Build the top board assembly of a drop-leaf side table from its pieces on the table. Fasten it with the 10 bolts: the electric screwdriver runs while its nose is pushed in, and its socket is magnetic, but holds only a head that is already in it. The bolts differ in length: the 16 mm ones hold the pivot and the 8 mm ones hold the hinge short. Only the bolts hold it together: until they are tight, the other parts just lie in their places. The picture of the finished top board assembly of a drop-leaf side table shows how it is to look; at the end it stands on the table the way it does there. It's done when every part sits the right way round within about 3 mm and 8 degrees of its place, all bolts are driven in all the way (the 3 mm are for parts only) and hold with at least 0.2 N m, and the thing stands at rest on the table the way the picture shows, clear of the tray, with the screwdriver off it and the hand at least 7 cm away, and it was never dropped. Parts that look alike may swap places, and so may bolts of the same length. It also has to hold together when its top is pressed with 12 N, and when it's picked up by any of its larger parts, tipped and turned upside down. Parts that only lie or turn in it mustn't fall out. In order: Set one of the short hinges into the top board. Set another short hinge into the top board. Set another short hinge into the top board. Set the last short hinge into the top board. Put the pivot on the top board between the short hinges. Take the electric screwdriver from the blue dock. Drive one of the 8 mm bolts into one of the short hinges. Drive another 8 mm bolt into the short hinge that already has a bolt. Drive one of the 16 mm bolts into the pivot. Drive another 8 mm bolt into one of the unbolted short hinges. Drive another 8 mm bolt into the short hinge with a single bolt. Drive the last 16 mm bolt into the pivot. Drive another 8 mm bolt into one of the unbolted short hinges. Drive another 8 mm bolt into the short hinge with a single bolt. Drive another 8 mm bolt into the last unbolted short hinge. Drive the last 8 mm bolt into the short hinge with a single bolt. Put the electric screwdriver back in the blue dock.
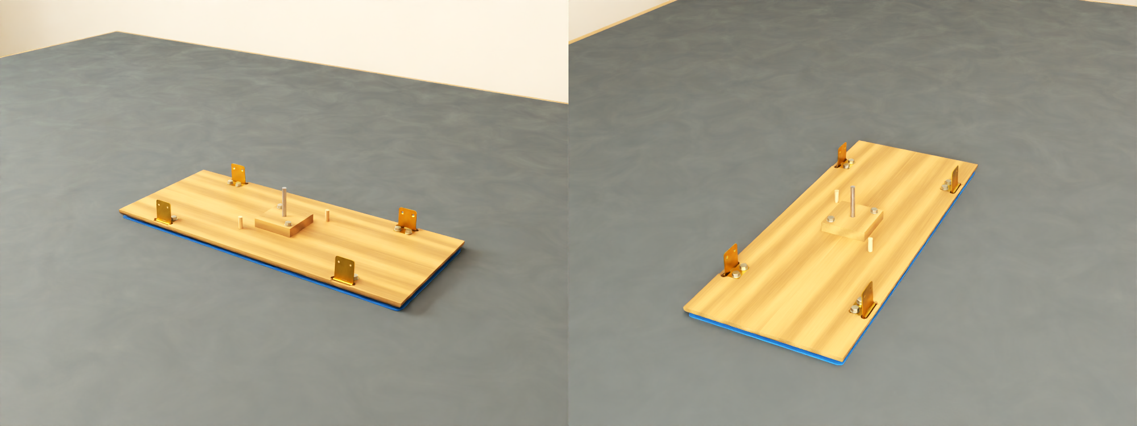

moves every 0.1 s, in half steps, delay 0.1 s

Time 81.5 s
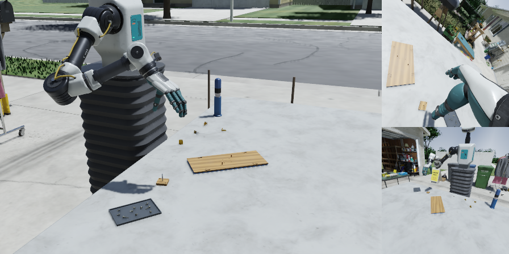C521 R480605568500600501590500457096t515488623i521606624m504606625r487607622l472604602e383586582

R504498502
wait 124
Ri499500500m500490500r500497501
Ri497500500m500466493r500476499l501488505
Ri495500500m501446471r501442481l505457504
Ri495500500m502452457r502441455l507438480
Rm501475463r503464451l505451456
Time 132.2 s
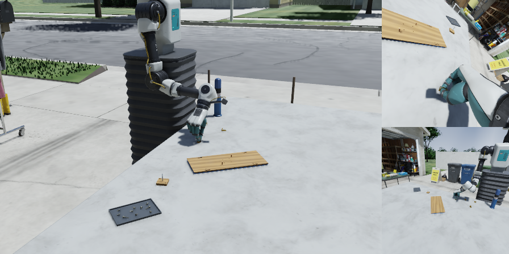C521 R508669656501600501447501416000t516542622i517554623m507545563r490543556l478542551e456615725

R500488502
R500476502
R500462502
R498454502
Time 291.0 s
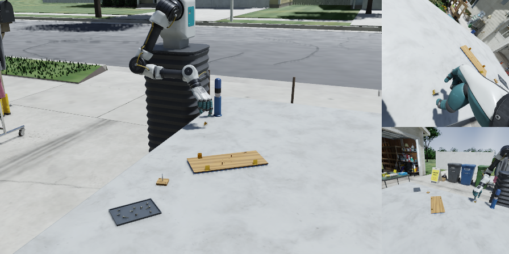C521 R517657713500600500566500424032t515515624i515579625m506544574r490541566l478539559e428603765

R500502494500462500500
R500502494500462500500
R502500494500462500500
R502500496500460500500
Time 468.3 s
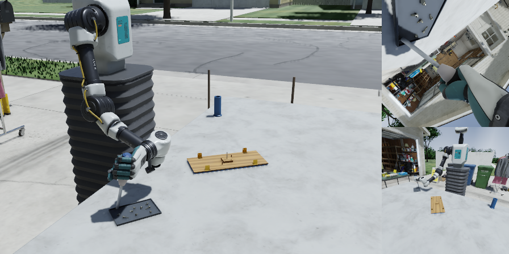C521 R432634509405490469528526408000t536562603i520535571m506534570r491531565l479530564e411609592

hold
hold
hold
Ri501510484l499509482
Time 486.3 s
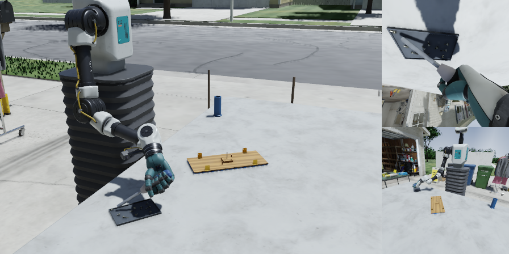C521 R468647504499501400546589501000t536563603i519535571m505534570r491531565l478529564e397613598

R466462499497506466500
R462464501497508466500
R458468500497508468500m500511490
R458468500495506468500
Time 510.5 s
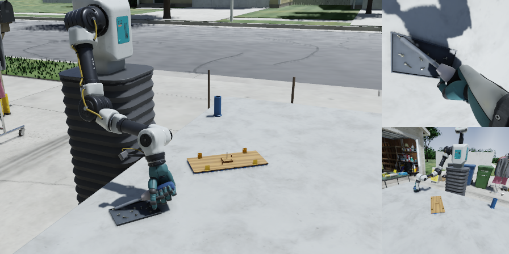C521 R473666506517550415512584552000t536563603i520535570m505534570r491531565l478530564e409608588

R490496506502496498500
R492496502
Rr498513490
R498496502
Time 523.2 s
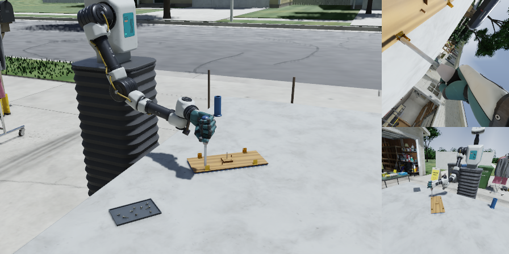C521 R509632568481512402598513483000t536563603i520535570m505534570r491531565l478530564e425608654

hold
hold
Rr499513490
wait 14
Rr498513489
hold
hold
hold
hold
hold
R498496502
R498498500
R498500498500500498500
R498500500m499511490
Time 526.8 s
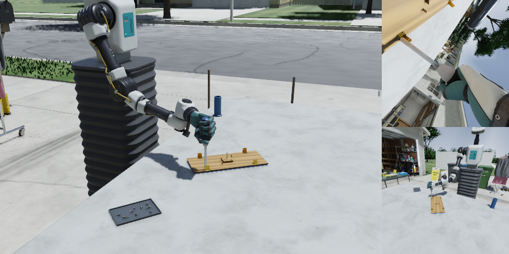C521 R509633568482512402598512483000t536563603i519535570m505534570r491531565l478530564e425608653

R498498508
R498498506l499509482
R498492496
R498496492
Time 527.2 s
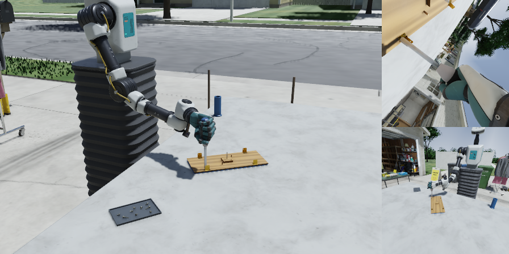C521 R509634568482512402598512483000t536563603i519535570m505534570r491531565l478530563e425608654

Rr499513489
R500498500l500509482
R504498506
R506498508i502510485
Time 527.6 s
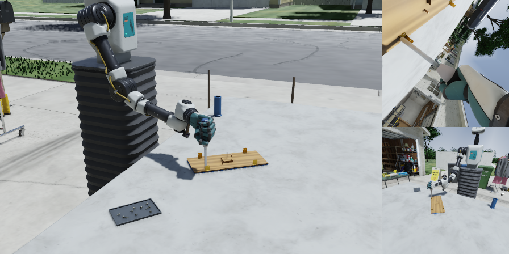C521 R509634567482512402598512483000t536563603i519535570m505534570r491531565l478530563e425607653

R504498508
hold
R494498502
R490500502
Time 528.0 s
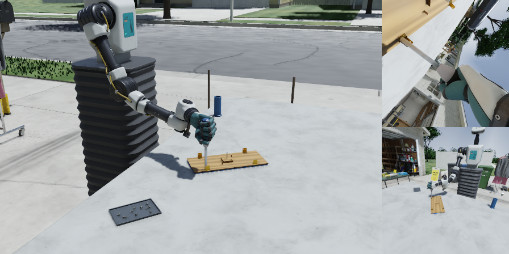C521 R509634568482512402598512483000t536563603i520535570m505534570r491531565l478530563e425607653

R490498502i501510485m500511491
R496498502
R504496498r498513490l500509482
R508498498
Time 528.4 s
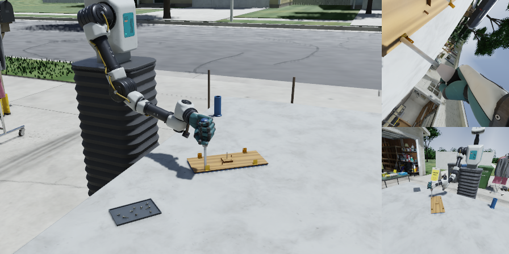C521 R509634568482512403598512483000t536563603i520535570m506534570r491531565l478530563e425608653

R506498498
R502496500
R498496504
hold
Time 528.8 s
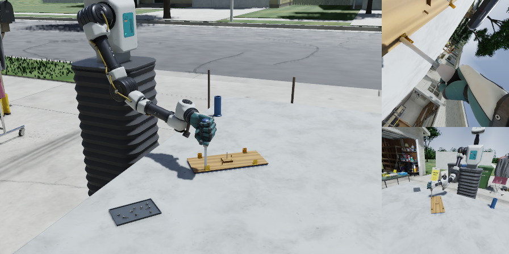C521 R509634567482513403598513483000t536563603i520535570m506534570r491531565l478530563e426607653

R498496504
hold
Rl501509482
hold
hold
hold
Rl500509482
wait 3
R496500502
R496502502
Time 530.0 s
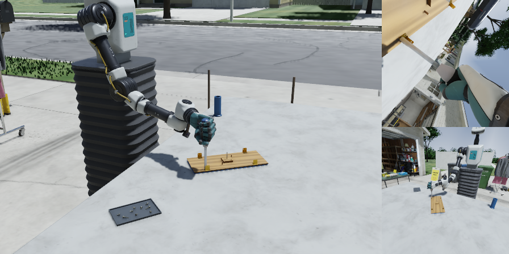C521 R509634568482513403598512483000t536563603i520535570m506534570r491531565l479530563e425608653

R496504502
hold
R498502502
Ri501510486r499513489
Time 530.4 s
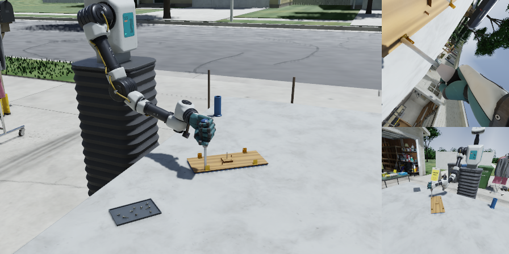C521 R508635568482513403598511483000t536563603i520535570m506534570r491531565l479530563e425608653

hold
hold
R498502502
hold
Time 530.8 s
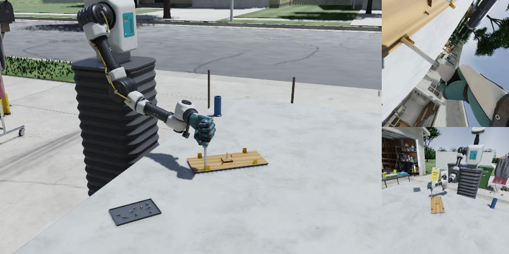C521 R508635568482513403598512483000t536563603i520536570m506534570r491531565l479530563e425608653

hold
R498500500
Rl499509482
R498500502
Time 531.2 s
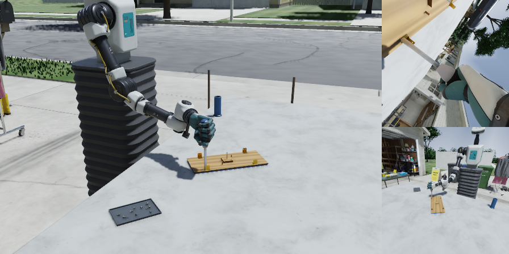C521 R508635567482513403598512483000t536563603i520536570m506534570r491531565l478530563e425608653

hold
hold
Rl500509482
Rr498513490
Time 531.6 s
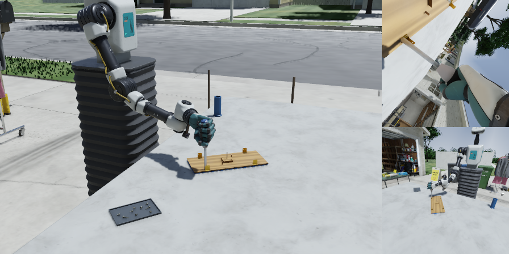C521 R508635568482513403598511483000t536563603i520536570m506534570r491531565l478530563e425608653

hold
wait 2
R500502504m499511490
R498502504
R498502504
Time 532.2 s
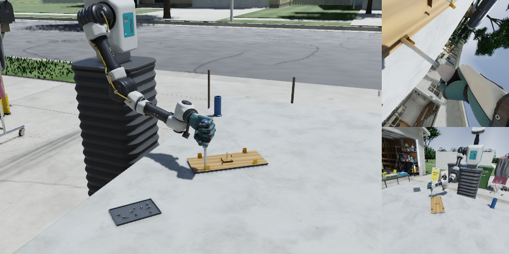C521 R508635568482513403598511483000t536563603i520536570m505534570r491531565l478530563e425608653

R498504504
hold
Ri501510485
R498504504
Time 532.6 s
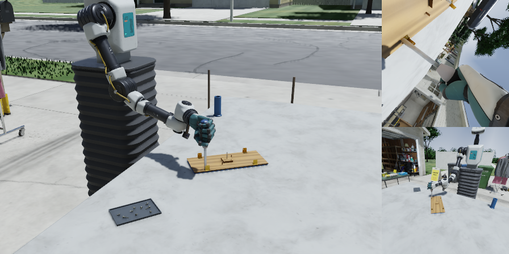C521 R508636568482513403598511483000t536563603i520535570m505534570r491531565l478530563e425608653

hold
Rm500511491
Rr498513489
Rl501509482
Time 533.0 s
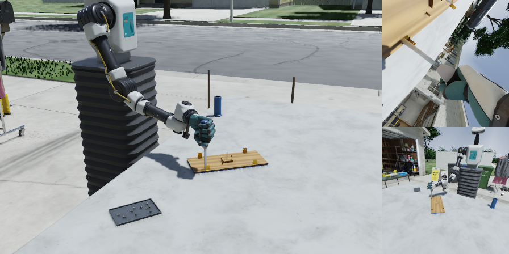C521 R508636568482513403598511483000t536563603i520535570m505534570r491531565l478530563e425608653

hold
hold
Rl500509482
hold
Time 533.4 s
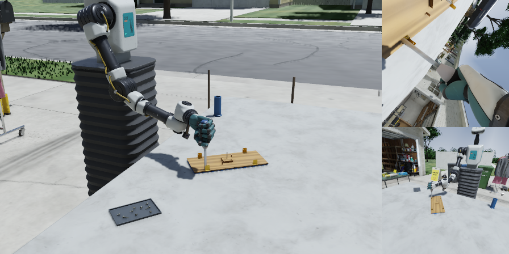C521 R508636568482513402598511483000t536563603i520536571m505534570r491531565l479530563e425608653

hold
hold
hold
hold
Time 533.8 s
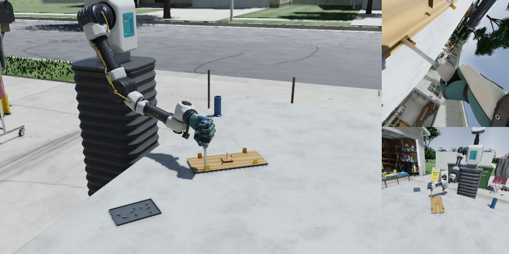C521 R508636568482513403598511483000t536563603i520536570m505534570r491531565l479530563e425608653

R498504502
hold
R498506502
Rr499513490
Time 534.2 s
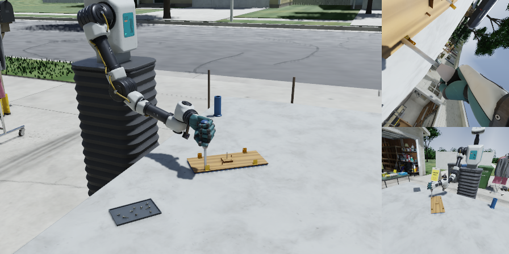C521 R508636568482513403598511483000t536563603i520535570m505534570r491531565l479530563e425607653

hold
hold
hold
hold
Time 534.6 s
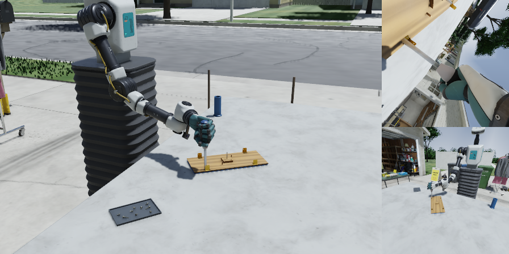C521 R508636568482513403598511483000t536563603i520535570m505534570r491531565l479530563e425607653

hold
hold
hold
Rr498513489
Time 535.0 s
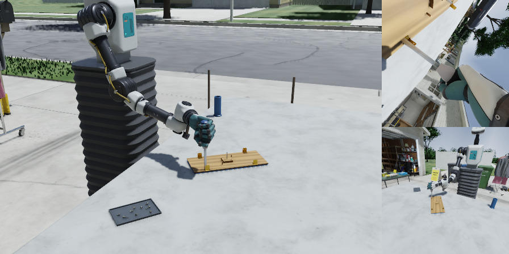C521 R508636568482513403598511483000t536563603i520535570m505534570r491531565l479530563e425607653

hold
hold
hold
hold
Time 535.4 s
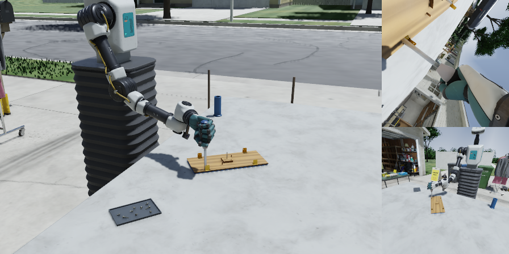C521 R508636568482513403598511483000t536563603i520535570m505534570r491531565l479530563e425607653

hold
hold
Rl499509482
hold
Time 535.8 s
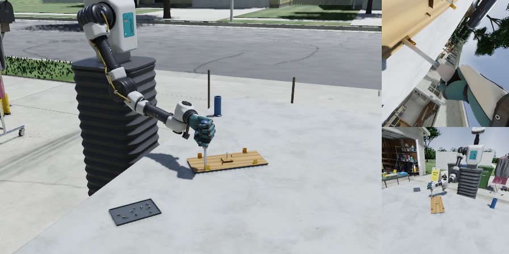C521 R508636568482513403598511483000t536563603i520535570m505534570r491531565l478530563e425607653

hold
R498506504
hold
Rl500509482
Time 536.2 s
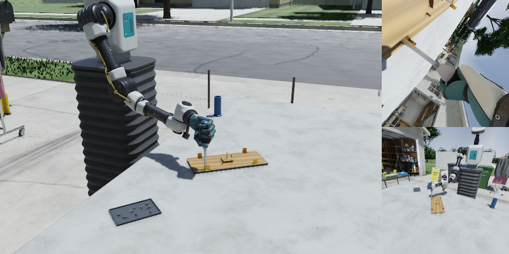C521 R508636568482513403598511483000t536563603i520535570m505534570r491531565l478530563e425607653

hold
R498504504
hold
hold
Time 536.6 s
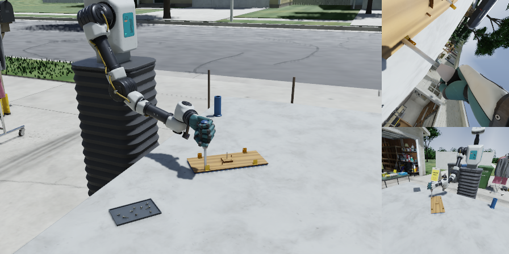C521 R508636568482513403598511483000t536563603i520535570m505534570r491531565l478530563e425607653

hold
hold
hold
Rr499513490
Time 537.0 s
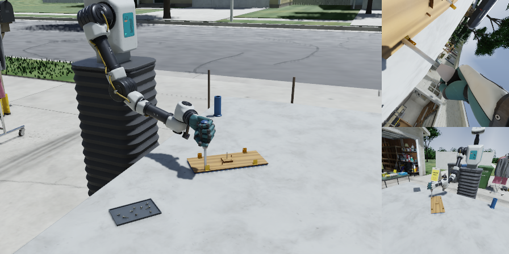C521 R508636568482513403598511483000t536563603i520535570m505534570r491531565l478530563e425607653

hold
Rl501509482
hold
hold
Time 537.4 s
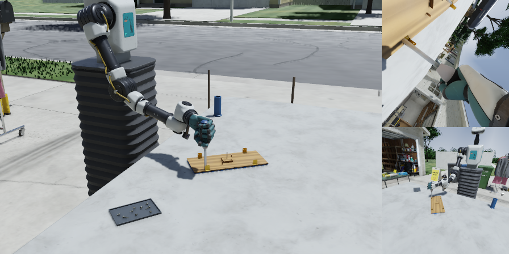C521 R508636568482513403598511483000t536563603i520536570m505534570r491531565l479530563e425607653

R500506504l500509482
hold
hold
hold
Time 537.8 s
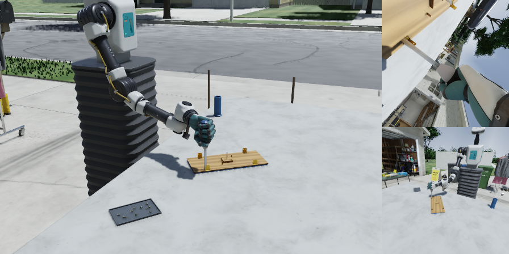C521 R508636568482513403598511483000t536563603i520535570m505534570r491531565l479530563e425607653

hold
R498504504
hold
hold
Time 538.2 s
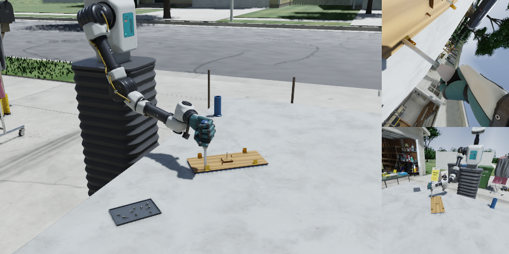C521 R508636568482513403598511483000t536563603i520535570m505534570r491531565l479530563e425607653

hold
Rr498513489
hold
hold
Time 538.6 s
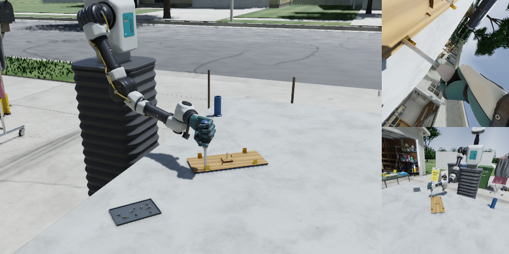C521 R508636568482513403598511483000t536563603i520535570m505534570r491531565l479530563e425607653

Rm500511490
hold
hold
hold
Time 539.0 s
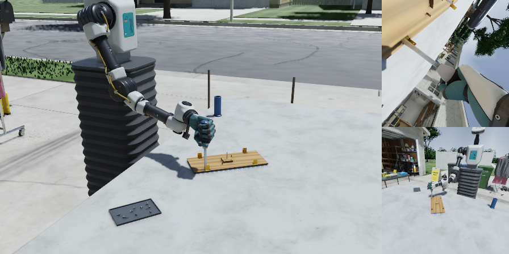C521 R508636568482513403598511483000t536563603i520535570m506534570r491531565l479530563e425607653

hold
hold
hold
hold
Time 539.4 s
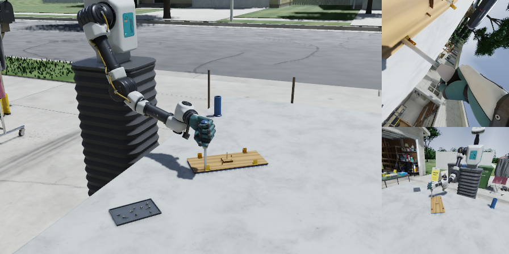C521 R508636568482513403598511483000t536563603i520535570m506534570r491531565l479530563e425607653

Rr498513490
Rm500511491l499509482
hold
hold
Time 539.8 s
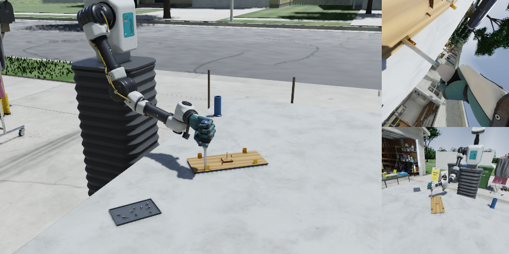C521 R508636568482513403598511483000t536563603i520535570m506534570r491531565l478530563e425607653

hold
hold
hold
Rl500509482
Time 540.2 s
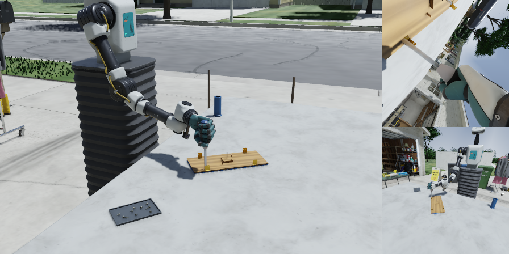C521 R508636568482513403598511483000t536563603i520535570m506534570r491531565l478530563e425607653

hold
Rm499511491
hold
hold
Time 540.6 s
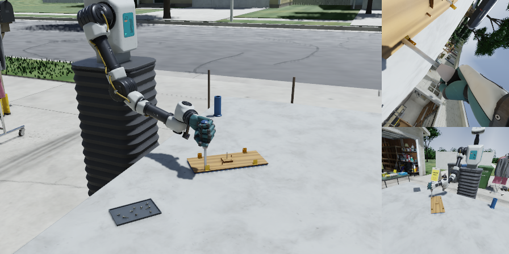C521 R508636568482513403598511483000t536563603i520535570m505534570r491531565l478530563e425607653

hold
hold
Rr499513489
hold
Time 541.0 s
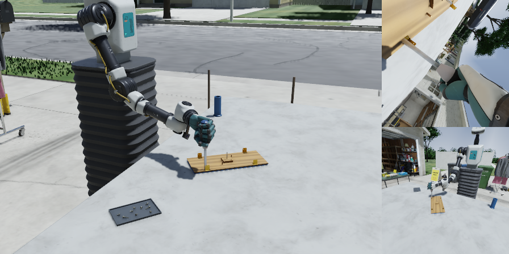C521 R508636568482513403598511483000t536563603i520535570m505534570r491531565l478530563e425607653

Rl501509482
hold
hold
hold
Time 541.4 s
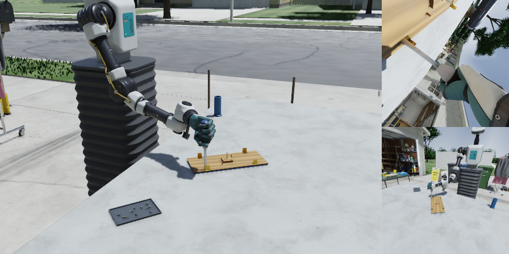C521 R508636568482513403598511483000t536563603i520535570m505534570r491531565l479530563e425607653

Rl500509482
Rm500511491
hold
hold
Rr498513490
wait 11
Rm500511490
hold
hold
Rl499509482
hold
Rr499513489
hold
hold
hold
hold
Rl500509482
hold
hold
hold
Rm499511491
Rr498513490
hold
Rm500511491
hold
Rl501509482
hold
hold
hold
hold
Rl500509482
hold
hold
hold
hold
hold
hold
hold
R500502504498496500500
R504498502498488500500
R504496510492484500500
